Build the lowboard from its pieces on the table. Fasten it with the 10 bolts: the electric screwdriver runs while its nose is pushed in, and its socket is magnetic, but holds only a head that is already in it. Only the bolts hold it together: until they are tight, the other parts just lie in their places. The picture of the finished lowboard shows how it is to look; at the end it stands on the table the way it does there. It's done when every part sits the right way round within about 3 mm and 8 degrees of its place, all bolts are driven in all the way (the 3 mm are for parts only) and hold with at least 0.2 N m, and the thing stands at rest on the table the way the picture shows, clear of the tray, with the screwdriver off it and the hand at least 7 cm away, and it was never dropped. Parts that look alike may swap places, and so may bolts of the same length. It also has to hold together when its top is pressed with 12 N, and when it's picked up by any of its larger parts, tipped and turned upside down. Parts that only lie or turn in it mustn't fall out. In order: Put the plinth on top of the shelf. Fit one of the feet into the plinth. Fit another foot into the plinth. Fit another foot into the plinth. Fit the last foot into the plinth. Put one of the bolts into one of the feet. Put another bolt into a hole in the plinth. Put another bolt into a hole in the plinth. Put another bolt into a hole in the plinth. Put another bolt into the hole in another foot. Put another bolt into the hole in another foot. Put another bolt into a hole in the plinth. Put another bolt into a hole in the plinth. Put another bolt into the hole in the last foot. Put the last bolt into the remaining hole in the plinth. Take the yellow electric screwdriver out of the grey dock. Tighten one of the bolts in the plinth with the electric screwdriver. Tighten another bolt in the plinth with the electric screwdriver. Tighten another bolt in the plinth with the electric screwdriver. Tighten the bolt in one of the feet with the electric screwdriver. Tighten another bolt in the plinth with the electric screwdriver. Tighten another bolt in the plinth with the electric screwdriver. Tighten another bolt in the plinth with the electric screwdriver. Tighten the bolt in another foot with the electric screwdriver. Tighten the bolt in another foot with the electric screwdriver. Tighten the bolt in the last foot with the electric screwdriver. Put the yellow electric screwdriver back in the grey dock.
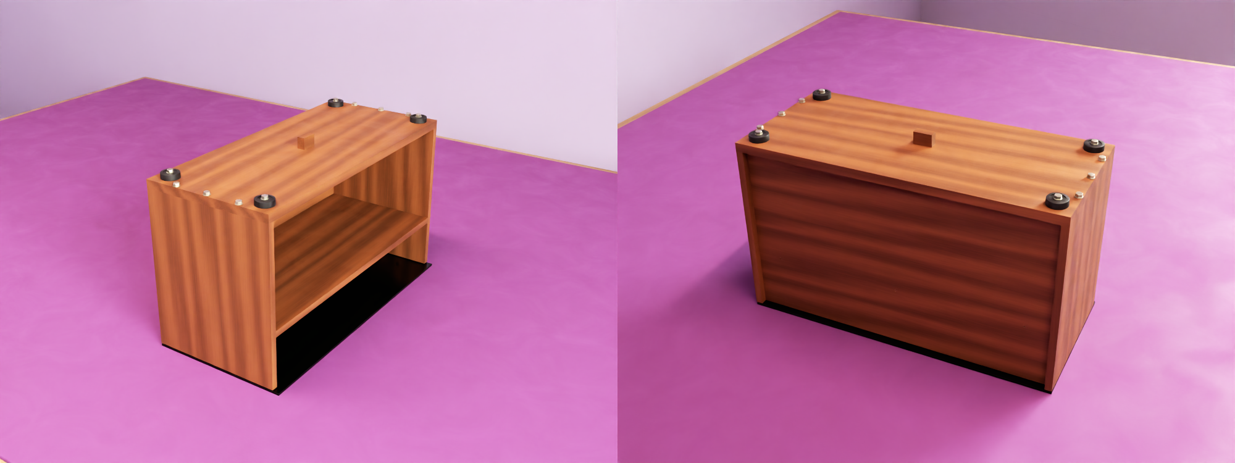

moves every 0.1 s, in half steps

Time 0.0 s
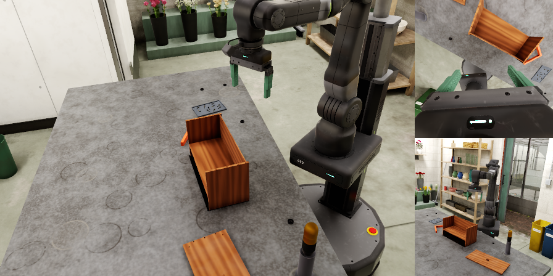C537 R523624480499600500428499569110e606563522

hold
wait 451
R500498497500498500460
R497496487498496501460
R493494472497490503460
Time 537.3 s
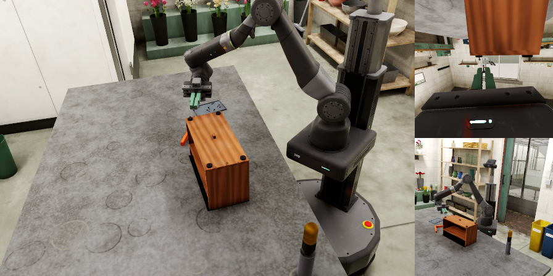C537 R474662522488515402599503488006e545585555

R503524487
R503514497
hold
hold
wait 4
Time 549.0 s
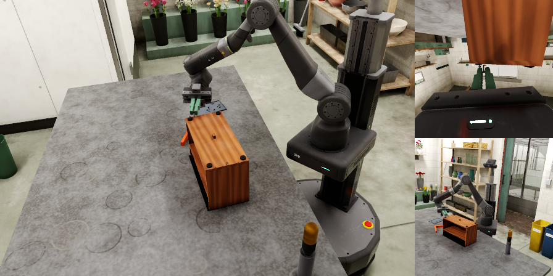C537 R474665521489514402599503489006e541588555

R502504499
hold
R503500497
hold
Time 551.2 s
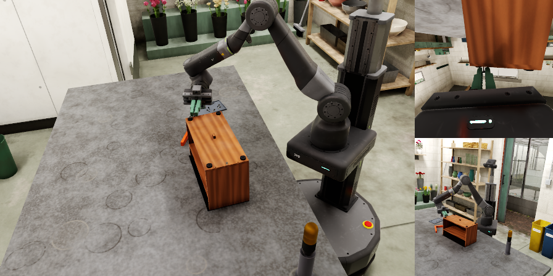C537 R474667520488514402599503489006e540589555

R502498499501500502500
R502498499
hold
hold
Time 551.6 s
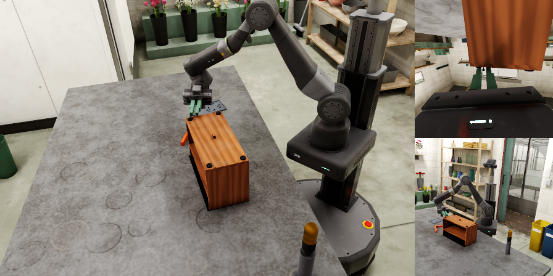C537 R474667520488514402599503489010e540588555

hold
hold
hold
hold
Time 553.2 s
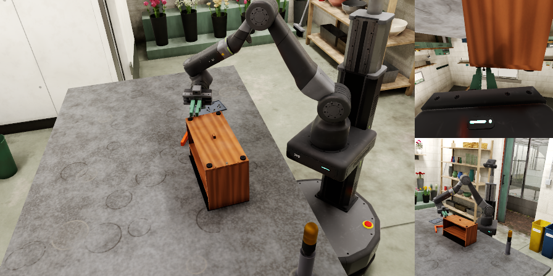C537 R474667520488514402599503489010e540588555

hold
hold
hold
hold
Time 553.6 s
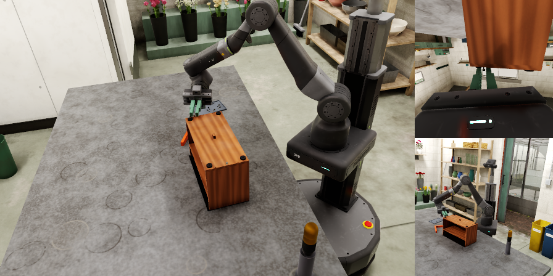C537 R474667520488514402599503489010e540588555

hold
hold
hold
hold
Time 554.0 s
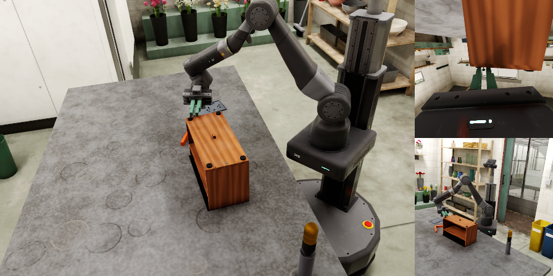C537 R474667520488514402599503489010e540588555

hold
hold
hold
hold
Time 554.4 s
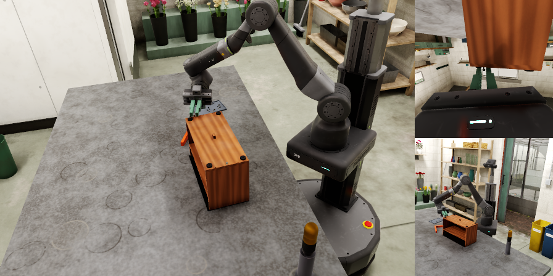C537 R474667520488514402599503489010e540588555

hold
hold
hold
hold
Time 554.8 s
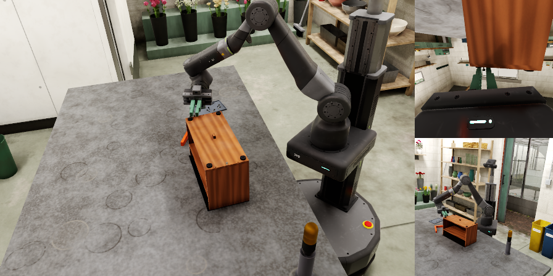C537 R474667520488514402599503489010e540588555

hold
hold
hold
hold
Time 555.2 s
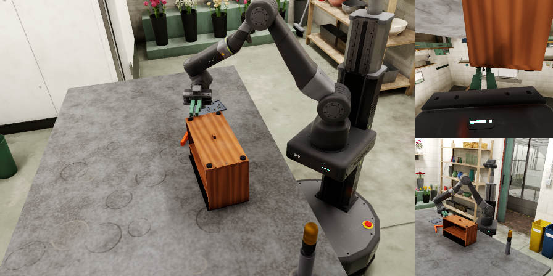C537 R474667520488514402599503489010e540588555

hold
hold
hold
hold
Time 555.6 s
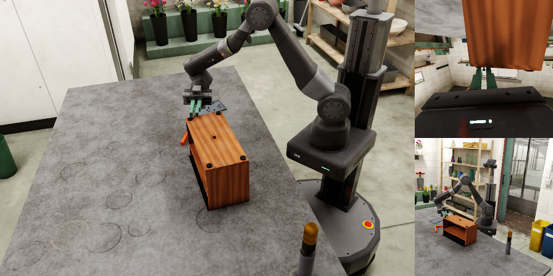C537 R474667520488514402599503489010e540588555

hold
hold
hold
hold
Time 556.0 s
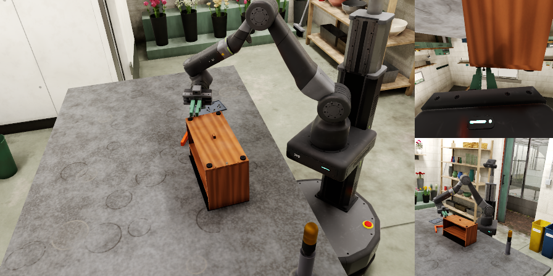C537 R474667520488514402599503489010e540588555

hold
hold
hold
R501494502
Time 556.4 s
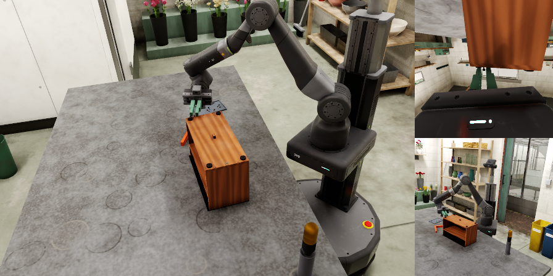C537 R474667520488514402599503489010e540588555

R502484506
R502476509
R503472507
R502476509502500499500
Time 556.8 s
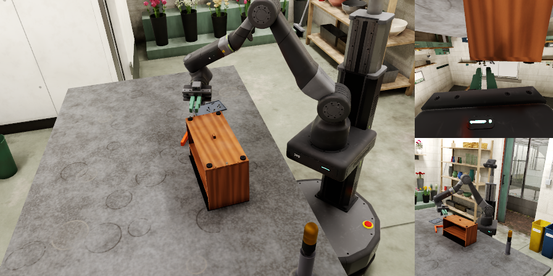C537 R474663522488514402599504489010e542587555

R501484514506502498500
R501490527514504499500
R501494546524506498500
R499498568533510496500
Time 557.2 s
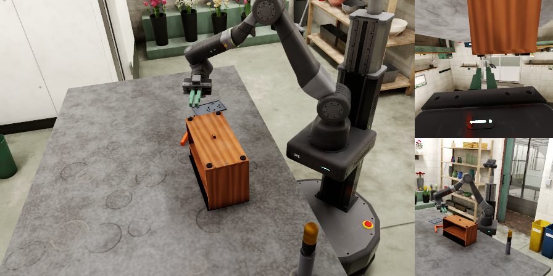C537 R474660528486524404599503486010e547584555

R496506591542516492500
R493516606547520488500
R493522612547520485500
R493530612546520483500
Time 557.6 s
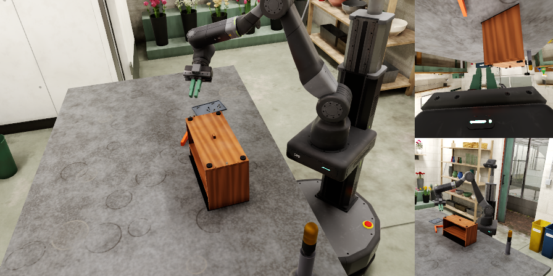C537 R473663550478554419597501475010e553580557

R491538610546522481500
R493546606545522479500
R497552601543522480500
R499560597543520480500
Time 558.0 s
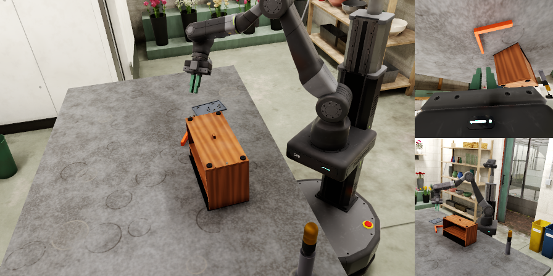C537 R471672573476579444591498460010e553581559

R499568597542518479500
R497574595540516480500
R499578591540514480500
R502582581539512478500
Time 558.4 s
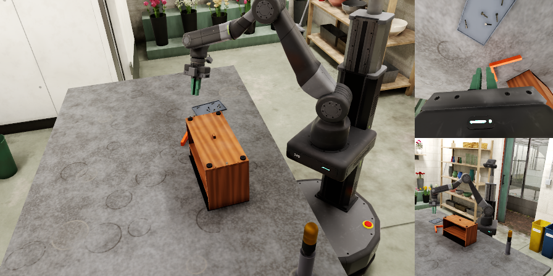C537 R471687593484595471586499449010e546586562

R500588572538510480500
R498588561535506482500
R497582547530504483500
R500566531521502488500
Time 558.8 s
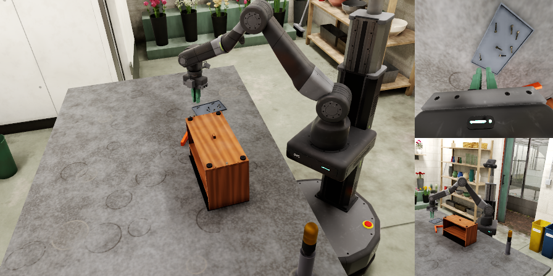C537 R470705607497600495583500444010e535596564

R501546514512500496500
R504526505504500499500
hold
hold
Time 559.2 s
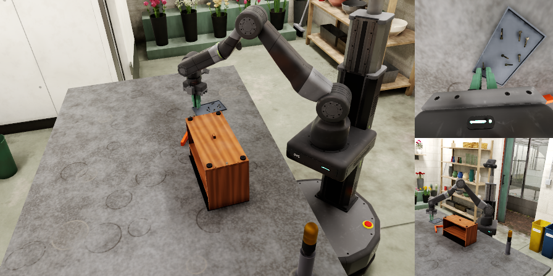C537 R470711609499600500583501444010e532599565

R502500499
hold
hold
hold
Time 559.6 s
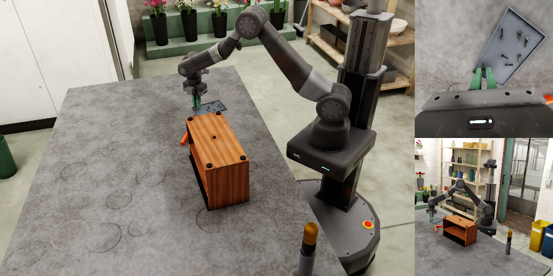C537 R470711609499600500583501444010e532599565

hold
hold
hold
hold
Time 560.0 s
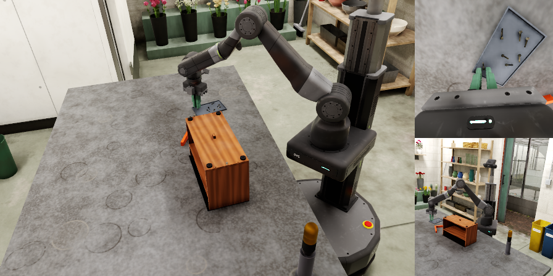C537 R470711609499600500583501444010e532599565

hold
hold
hold
hold
